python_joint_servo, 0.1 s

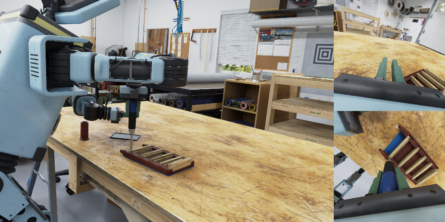R joints 115 43 -90 126 -90 90 23, 389 -155 193, 0 0 -100, 87 -49 0, 32. L joints 88 26 -106 116 -35 -67 -78, 497 -27 154, 87 -49 -7, -49 -87 2, 14. Torso joints 425. Base. Camera -310 -1119 447, 67 72 -19, 74 -67 6
right.servo_j([2.012, 0.748, -1.574, 2.203, -1.565, 1.570, 0.399])
right.gripper.move(0.032)
left.servo_j([1.529, 0.458, -1.847, 2.031, -0.617, -1.178, -1.354])
left.gripper.move(0.014)
torso.move(0.425)
base.move(0.000, 0.000, 0.000)

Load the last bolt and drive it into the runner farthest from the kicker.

right.servo_j([2.005, 0.748, -1.579, 2.202, -1.574, 1.564, 0.398])
right.gripper.move(0.000)
left.servo_j([1.529, 0.458, -1.847, 2.031, -0.616, -1.177, -1.354])
